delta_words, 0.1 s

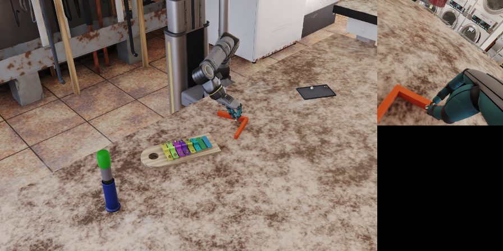R 153 903 1327, 16 97 18, 80 -2 -60, 0, tips 13 29 105, 13 48 105, 5 37 60. Base. Camera 967, -2 58 82, 100 3 0

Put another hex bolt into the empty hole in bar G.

R right 1 away 1 close 1t500502499i500498499m500500500 B500496500
